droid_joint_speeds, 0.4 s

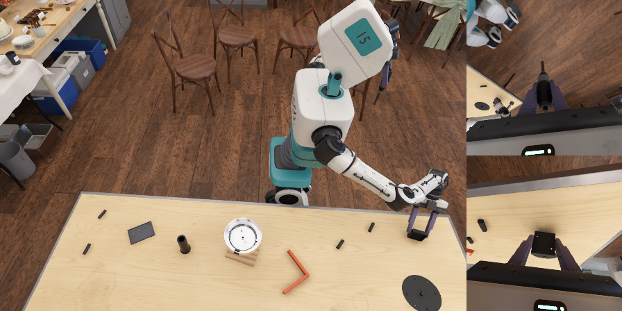R joints 67 27 -87 64 51 -109 145, 501 -364 802, -18 -64 -74, 96 -28 0, 57. L joints 107 64 -67 118 108 -103 30, 394 248 1149, 26 -15 -95, 50 87 0, 30. Torso joints 367. Base. Camera -233 -962 2026, -7 63 -77, 100 7 -3

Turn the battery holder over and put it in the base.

[-0.04, -0.04, -0.02, -0.06, -0.03, 0.04, -0.01, 0.58, 0.00, 0.00, 0.00, 0.00, 0.00, 0.00, 0.00, 1.00, 0.000, 0.000, 0.000, 0.000]
